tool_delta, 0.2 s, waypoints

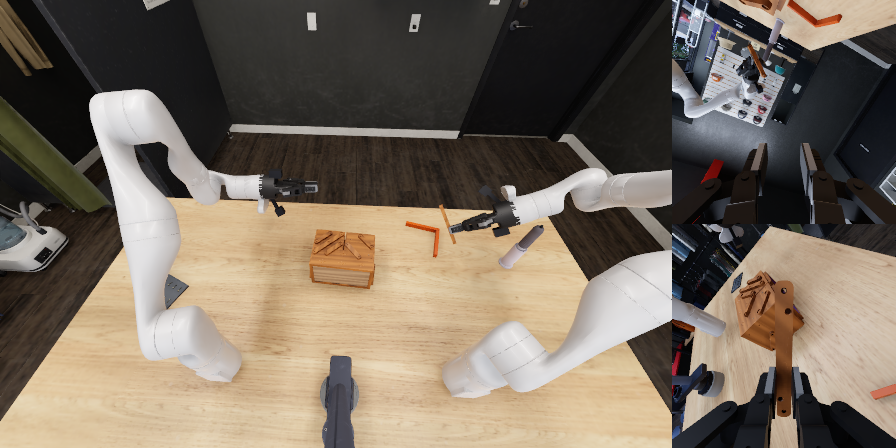R 366 598 480, -85 53 4, 41 61 68, 13. L -82 541 599, 100 3 5, -6 42 90, 31. Camera 1581, 0 77 64, 100 0 0

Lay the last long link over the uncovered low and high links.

R533490537510510518487 L497504505502501479500
